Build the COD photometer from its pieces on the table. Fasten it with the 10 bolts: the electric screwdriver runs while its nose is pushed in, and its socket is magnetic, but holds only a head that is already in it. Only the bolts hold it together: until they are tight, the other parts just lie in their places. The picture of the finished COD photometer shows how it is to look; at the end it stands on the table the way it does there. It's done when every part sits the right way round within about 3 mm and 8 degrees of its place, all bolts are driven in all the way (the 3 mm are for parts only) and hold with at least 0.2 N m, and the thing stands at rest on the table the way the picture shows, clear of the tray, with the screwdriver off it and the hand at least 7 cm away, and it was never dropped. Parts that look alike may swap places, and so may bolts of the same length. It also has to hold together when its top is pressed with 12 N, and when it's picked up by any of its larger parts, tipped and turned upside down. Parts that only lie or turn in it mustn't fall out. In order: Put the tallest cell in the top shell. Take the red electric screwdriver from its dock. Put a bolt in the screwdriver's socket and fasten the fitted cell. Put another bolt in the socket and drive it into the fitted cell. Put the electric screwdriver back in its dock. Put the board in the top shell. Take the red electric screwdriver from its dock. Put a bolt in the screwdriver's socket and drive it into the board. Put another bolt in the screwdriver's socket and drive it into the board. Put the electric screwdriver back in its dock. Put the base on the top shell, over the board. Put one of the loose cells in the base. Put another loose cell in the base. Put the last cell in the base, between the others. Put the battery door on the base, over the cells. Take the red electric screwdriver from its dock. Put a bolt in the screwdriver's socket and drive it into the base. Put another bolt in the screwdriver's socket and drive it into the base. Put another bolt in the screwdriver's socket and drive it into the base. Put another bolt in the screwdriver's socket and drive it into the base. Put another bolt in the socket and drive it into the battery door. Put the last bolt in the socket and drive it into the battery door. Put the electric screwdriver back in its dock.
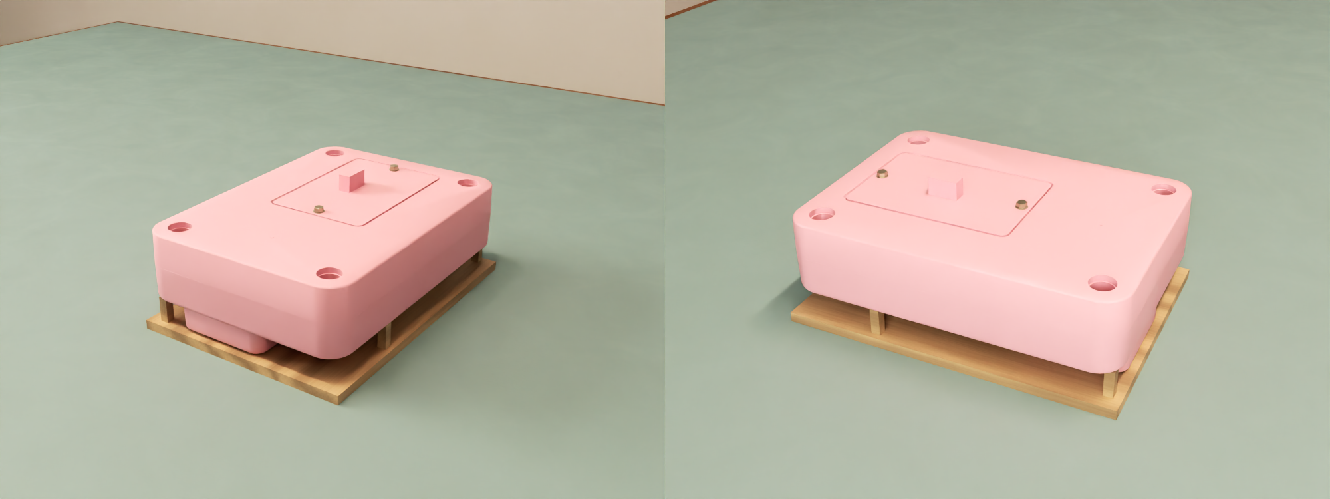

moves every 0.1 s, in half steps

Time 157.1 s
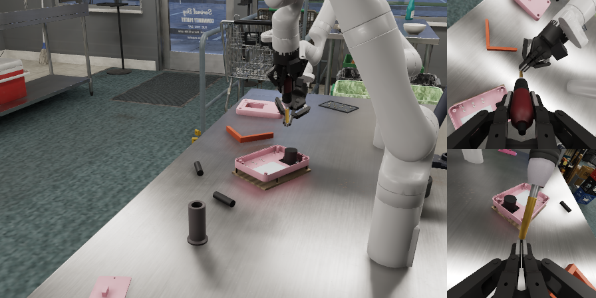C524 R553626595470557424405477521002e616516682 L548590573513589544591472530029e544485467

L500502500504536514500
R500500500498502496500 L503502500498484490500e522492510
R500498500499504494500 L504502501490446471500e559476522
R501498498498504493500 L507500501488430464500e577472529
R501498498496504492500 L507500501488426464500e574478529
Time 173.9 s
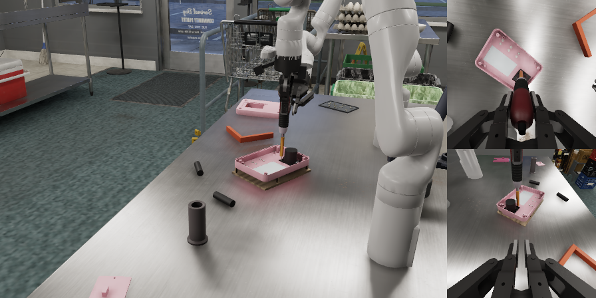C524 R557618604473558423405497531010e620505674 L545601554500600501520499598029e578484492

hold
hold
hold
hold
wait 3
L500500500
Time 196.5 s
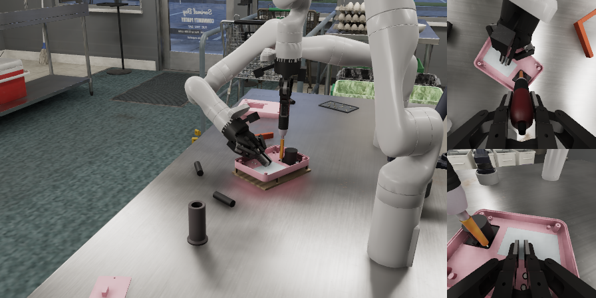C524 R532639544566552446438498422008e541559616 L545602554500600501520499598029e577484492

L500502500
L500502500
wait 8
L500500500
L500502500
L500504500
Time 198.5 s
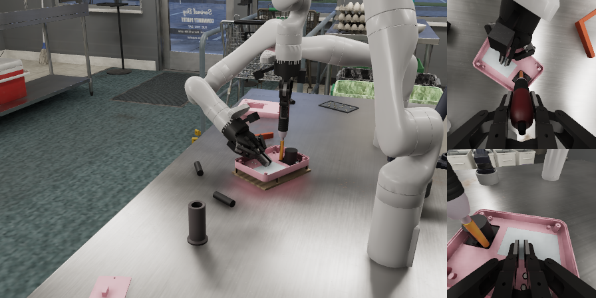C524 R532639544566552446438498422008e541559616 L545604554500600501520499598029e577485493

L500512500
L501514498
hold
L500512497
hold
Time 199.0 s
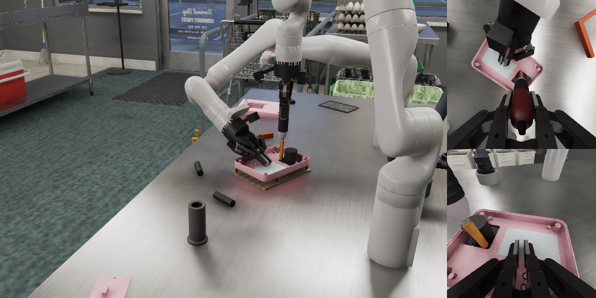C524 R532639544566552446438498422008e541559616 L545605554500600502520498598029e577485493

hold
hold
hold
hold
hold
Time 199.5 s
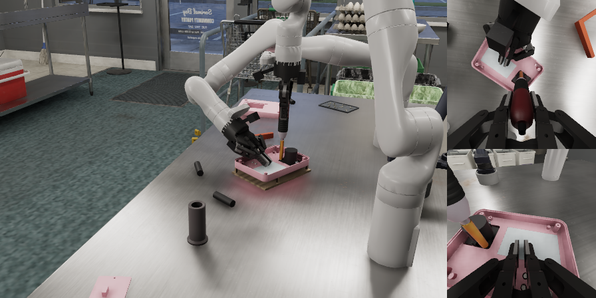C524 R532639544566552446438498422008e541559616 L545605554500600502520498598029e577485493

L501512496
hold
L500512497
hold
hold
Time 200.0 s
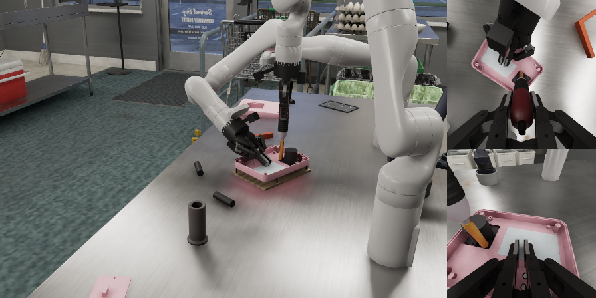C524 R532639544566552446438498422008e541559616 L545605554500600502520498598029e577485493

L500514497
hold
hold
hold
hold
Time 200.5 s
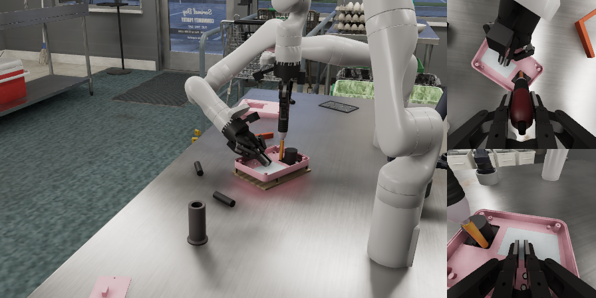C524 R532639544566552446438498422008e541559616 L545605554500600502520498598029e576485493

L501516498
hold
hold
L501516496
hold
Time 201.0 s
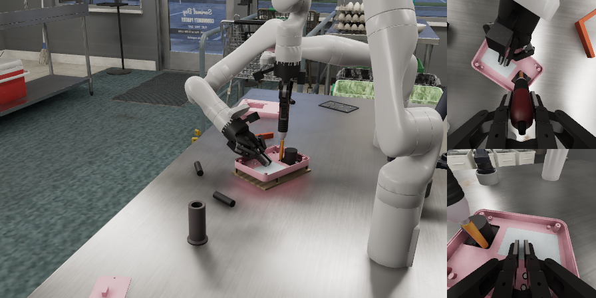C524 R532639544566552446438498422008e541559616 L545605555500600502520499598029e577485493

hold
hold
hold
L500518497
hold
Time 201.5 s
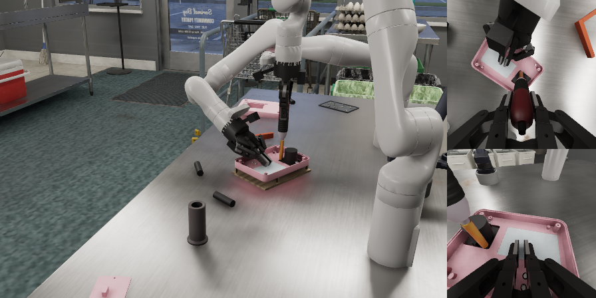C524 R532639544566552446438498422008e541559616 L545605554500600502520498598029e577485493

hold
hold
hold
hold
hold
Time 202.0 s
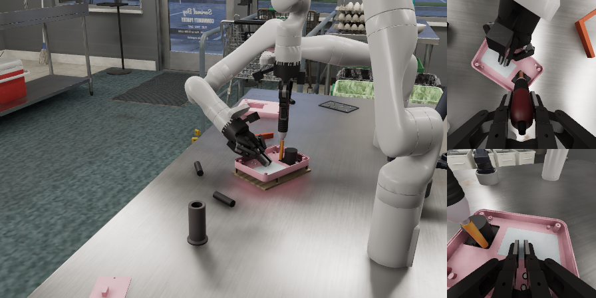C524 R532639544566552446438498422008e541559616 L545605555500600502520498598029e576485493

hold
L501520496
hold
hold
hold
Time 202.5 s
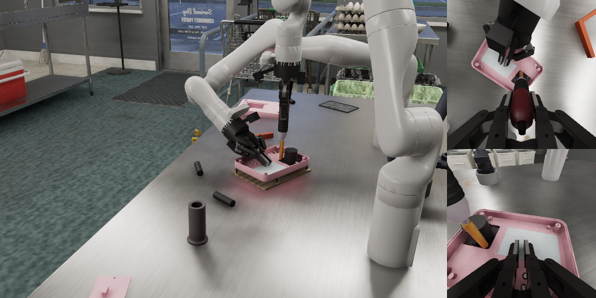C524 R532639544566552446438498422008e541559616 L545605554500600502520498598029e577485493

hold
hold
hold
hold
hold
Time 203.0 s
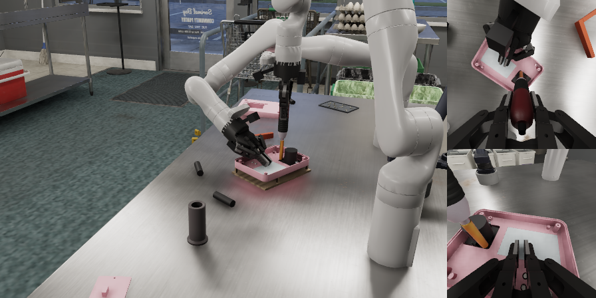C524 R532639544566552446438498422008e541559616 L545605554500600502520498598029e577485493

hold
hold
hold
hold
hold
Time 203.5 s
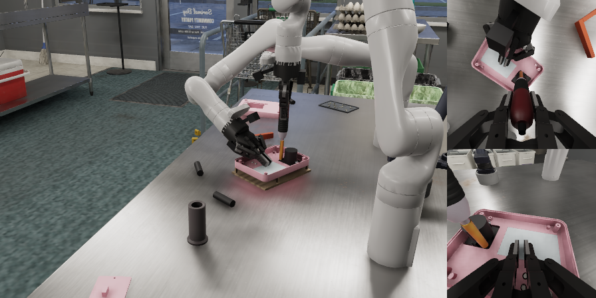C524 R532639544566552446438498422008e541559616 L545605554500600502520498598029e576485493

hold
hold
hold
L500514497
L501510498
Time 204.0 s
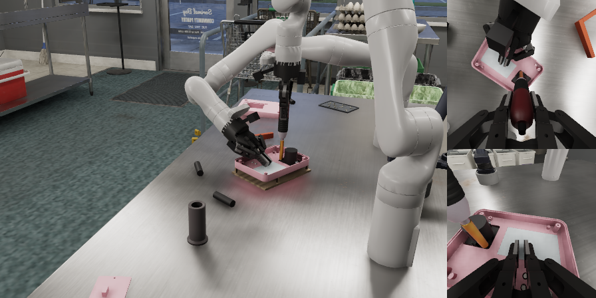C524 R532639544566552446438498422008e541559616 L545605554500600502520498598029e577485493

L500508497
L500504497
L500502497
L500500497
L501500498
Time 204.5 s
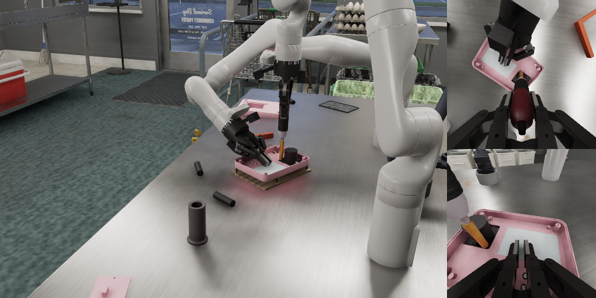C524 R532639544566552446438498422008e541559616 L545604554500600502520498598029e577485493

L501500498
hold
hold
L500502497
hold
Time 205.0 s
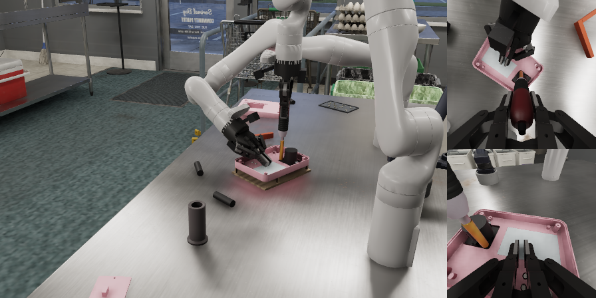C524 R532639544566552446438498422008e541559616 L545604554500600502520498598029e577484492

hold
hold
hold
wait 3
L500500500
L500498500
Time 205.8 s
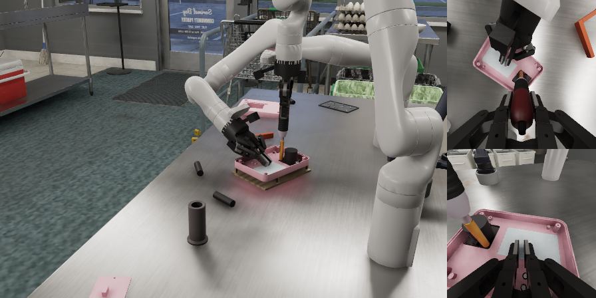C524 R532639544566552446438498422008e541559616 L545604554500600501520499598029e577484492

L500496500500500500500
L502494501
L500490503
L500490503
L499490502
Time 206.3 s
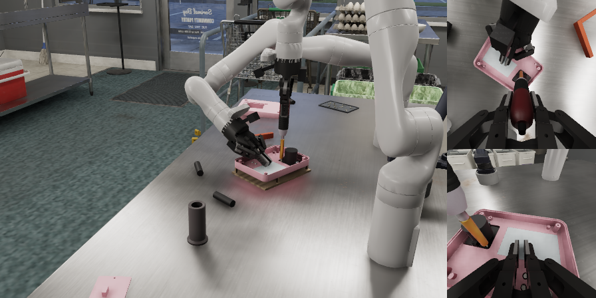C524 R532639544566552446438498422008e541559616 L545602554500600501520499598029e577484492

L500490500
L499488502
L500488500
L500486500
L500482500
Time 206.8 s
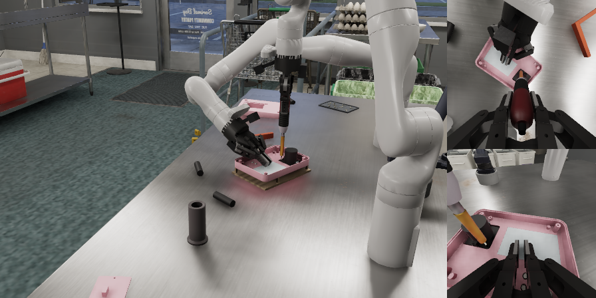C524 R532639544566552446438498422008e541559616 L545600554500600502520498598029e577484491

L497484500
L498492499
hold
hold
hold
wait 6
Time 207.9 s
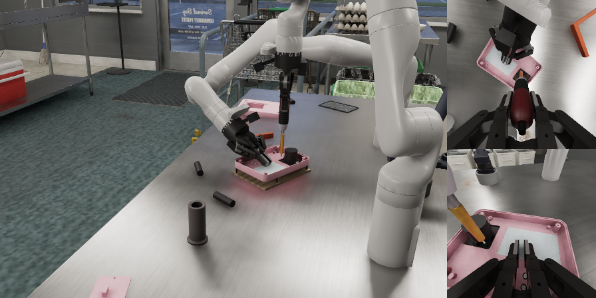C524 R532639544566552446438498422008e541559616 L545598554500600502520499598029e577483490

hold
hold
hold
hold
hold
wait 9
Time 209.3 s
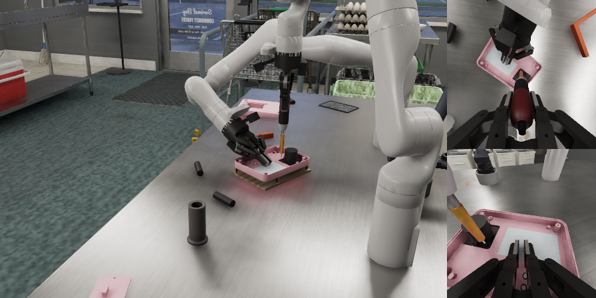C524 R532639544566552446438498422008e541559616 L545598554500600502520499598029e577483490

hold
hold
hold
hold
hold
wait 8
